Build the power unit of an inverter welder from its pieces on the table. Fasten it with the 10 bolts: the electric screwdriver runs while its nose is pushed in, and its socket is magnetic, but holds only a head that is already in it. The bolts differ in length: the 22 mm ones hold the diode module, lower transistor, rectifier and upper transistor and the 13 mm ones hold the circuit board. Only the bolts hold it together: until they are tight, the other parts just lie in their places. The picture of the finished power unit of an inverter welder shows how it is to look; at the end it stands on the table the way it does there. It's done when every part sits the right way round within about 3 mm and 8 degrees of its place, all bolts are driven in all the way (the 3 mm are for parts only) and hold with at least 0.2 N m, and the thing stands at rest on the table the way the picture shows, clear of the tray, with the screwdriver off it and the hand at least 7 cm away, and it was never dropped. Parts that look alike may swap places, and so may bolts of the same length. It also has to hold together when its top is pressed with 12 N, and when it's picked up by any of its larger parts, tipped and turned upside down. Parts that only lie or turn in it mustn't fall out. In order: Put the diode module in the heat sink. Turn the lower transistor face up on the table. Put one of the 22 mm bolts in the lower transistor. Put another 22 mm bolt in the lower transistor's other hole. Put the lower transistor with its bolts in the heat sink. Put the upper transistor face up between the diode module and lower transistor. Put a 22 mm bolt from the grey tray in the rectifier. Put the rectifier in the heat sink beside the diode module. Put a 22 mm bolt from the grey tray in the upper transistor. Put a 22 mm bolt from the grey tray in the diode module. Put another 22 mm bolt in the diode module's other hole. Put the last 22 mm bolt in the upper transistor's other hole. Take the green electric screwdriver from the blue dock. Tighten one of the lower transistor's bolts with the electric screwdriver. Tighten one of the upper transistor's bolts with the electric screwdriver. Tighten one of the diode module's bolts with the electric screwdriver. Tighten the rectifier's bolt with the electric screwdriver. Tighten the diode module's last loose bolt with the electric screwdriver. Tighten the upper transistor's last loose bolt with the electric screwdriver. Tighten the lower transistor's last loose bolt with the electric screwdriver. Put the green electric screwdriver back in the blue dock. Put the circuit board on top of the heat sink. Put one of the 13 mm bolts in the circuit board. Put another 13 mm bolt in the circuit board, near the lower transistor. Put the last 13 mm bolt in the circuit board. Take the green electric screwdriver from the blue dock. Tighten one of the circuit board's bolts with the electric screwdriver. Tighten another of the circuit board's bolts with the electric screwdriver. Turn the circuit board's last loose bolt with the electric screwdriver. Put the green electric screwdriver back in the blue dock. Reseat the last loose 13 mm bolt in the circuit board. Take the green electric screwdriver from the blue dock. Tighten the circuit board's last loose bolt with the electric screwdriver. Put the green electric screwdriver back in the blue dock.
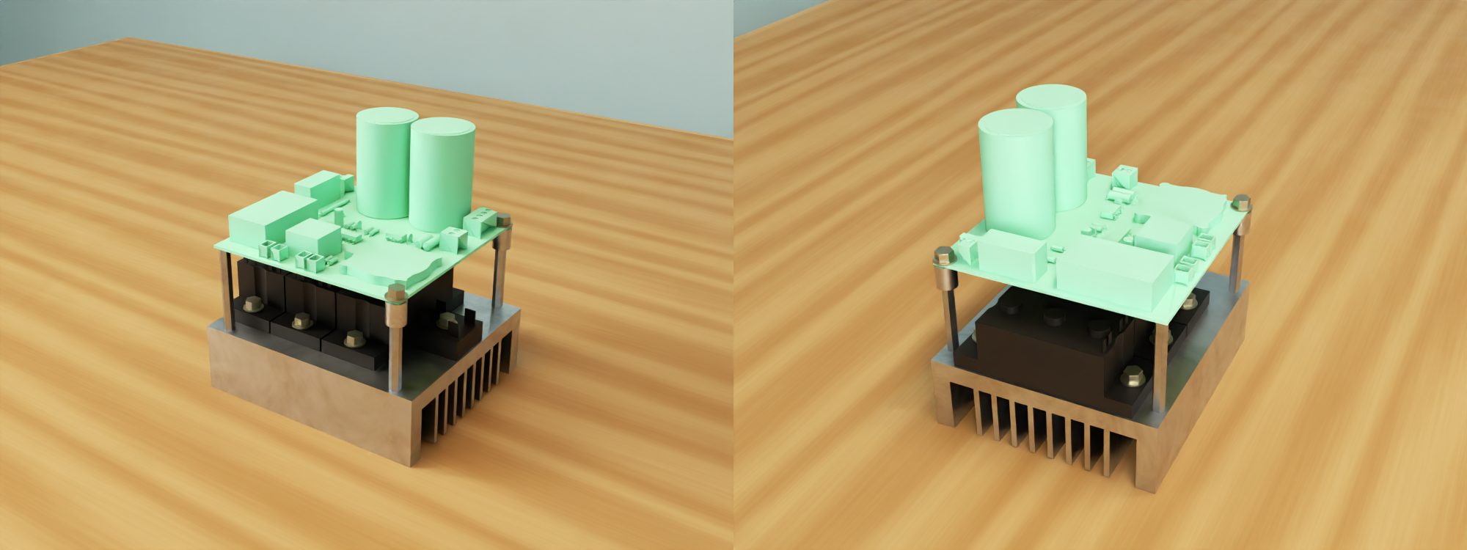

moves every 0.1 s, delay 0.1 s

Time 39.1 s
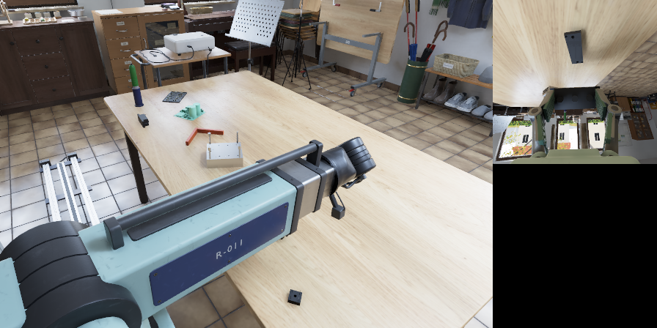C533 R529626413456577546429502429065e537581370

R475498548489487486500
R475500548490487486500
R475500548490487485500
R475500548491487485500
R475499547492487484500
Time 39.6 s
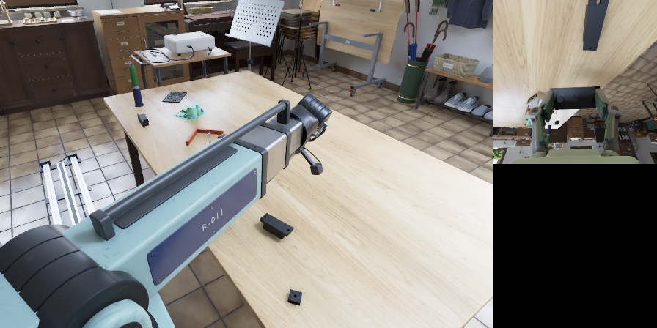C533 R518625433466591525445502417065e526574399

R475500546493487484500
R476501548493487484500
R477501550494487484500
R477502551494487484500
R477501549495487483500
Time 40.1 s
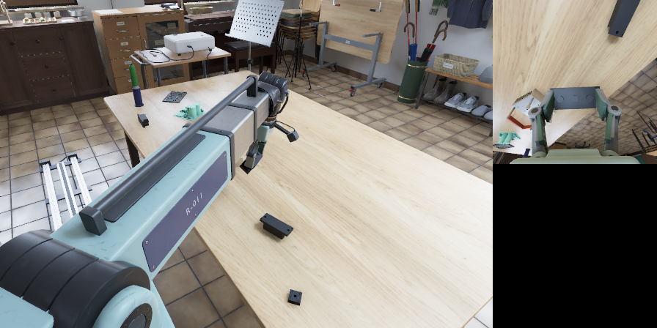C533 R508626453485598509462502408065e509570426

R476501548495487483500
R477501548496487482500
R476500549497487482500
R476500550497487482500
R475502552498487482500
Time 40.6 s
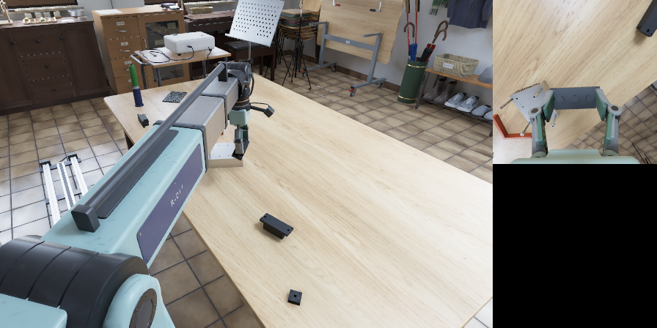C533 R499627474509600501481502402065e490570450

R474504555498487483500
R473505556499487484500
R473506555500488485500
R474508553501490486500
R476510549501492488500
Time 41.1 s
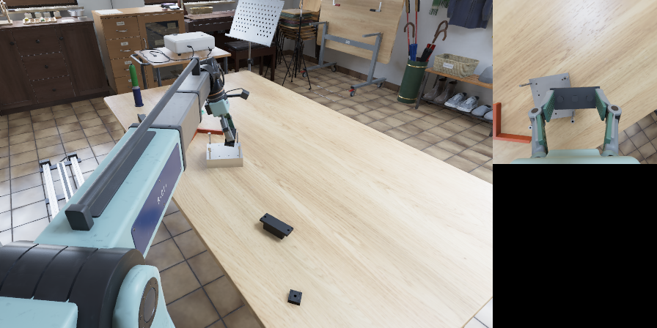C533 R489629496533594502500502400065e469574472

R481512538501494491500
R487513524501496494500
R493510511
hold
R499502501500499500500
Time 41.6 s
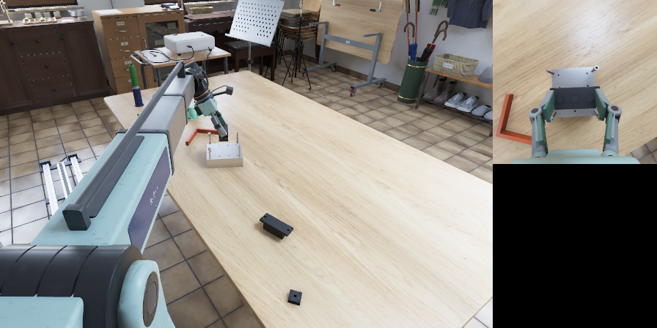C533 R482634511545589506509502400065e457581484

hold
R500500500
hold
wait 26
R496500500
R491501500500499499500
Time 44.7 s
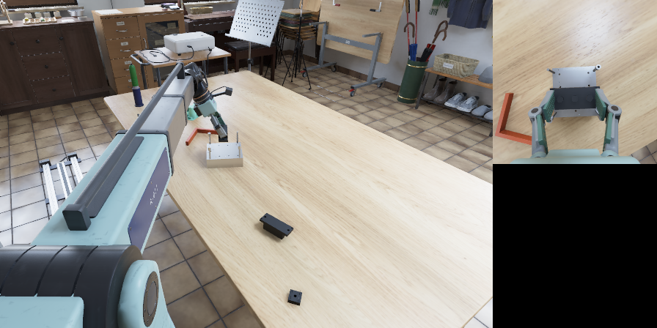C533 R482634511545589506509502400065e457581484

R487505500
R488511500
R491517500500499500500
R495521500
R497521500
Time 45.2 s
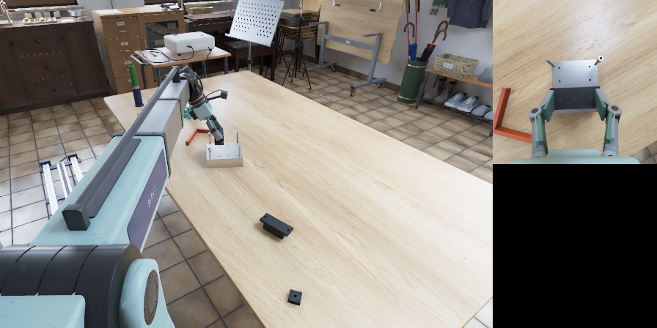C533 R478638511545589507511502401065e453584484

R499519500
R500515500
hold
R500503500
hold
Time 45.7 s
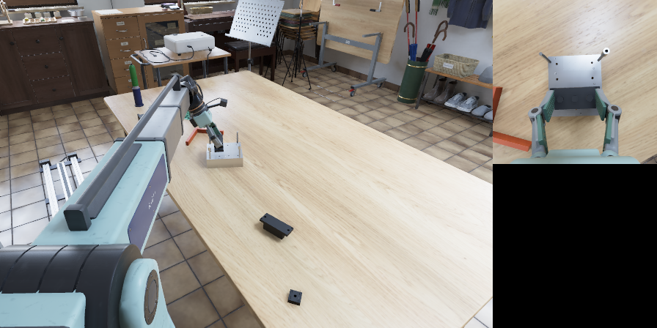C533 R477645511545589507511502401065e453591484

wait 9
R500501500499500500500
R501503500
R501505500499500501500
R501506500
R500506500
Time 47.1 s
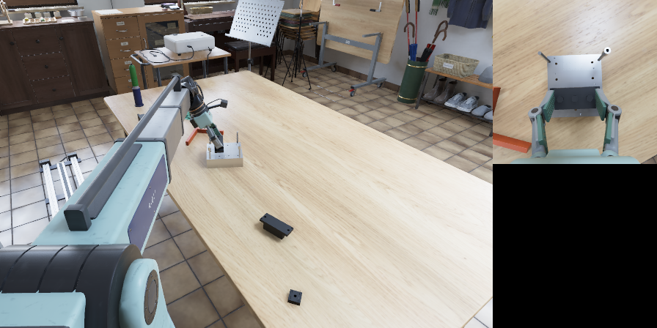C533 R477646511545589506511501401065e453591484

R500506500
R500507500
R500507500
R500507500
R500506500
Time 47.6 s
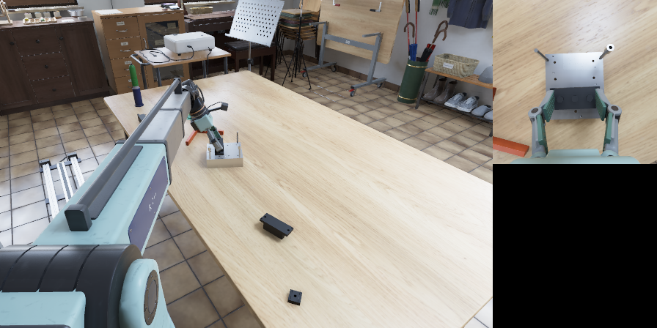C533 R478649511544589506511501401065e453594484

R500505500
R500504500
R500504500
R500504500
R500505500
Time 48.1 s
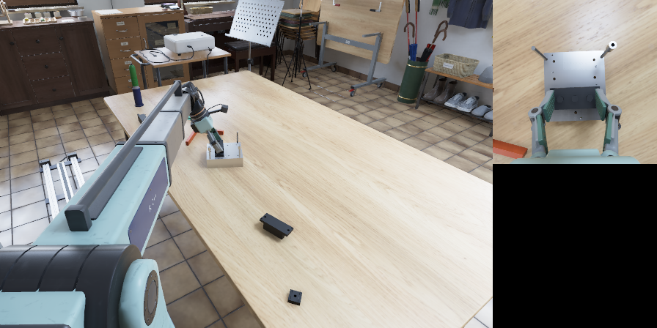C533 R478650511545589506511502401065e453595484

hold
R500500500500500500500
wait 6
R500501500500500500514
R500501500500500500510
hold
hold
hold
hold
